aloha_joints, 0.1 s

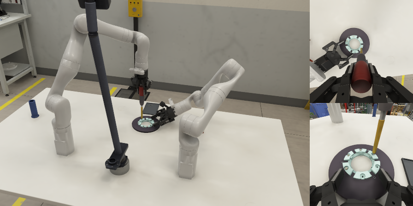R joints -23 72 -36 99 -31 46 139, 433 -70 27, -31 83 -46, 94 35 0, 81. L joints 23 32 -28 83 16 69 136, 441 12 222, 1 0 -100, 17 99 0, 34. Camera -1001 -411 991, 85 20 -49, 24 -97 2
[0.397, 0.565, -0.497, 1.446, 0.286, 1.199, 2.382, 0.40, -0.396, 1.260, -0.635, 1.723, -0.540, 0.805, 2.427, 0.95]

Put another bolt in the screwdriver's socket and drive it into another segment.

[0.398, 0.567, -0.497, 1.446, 0.286, 1.197, 2.380, 0.28, -0.393, 1.271, -0.631, 1.723, -0.538, 0.793, 2.432, 0.94]
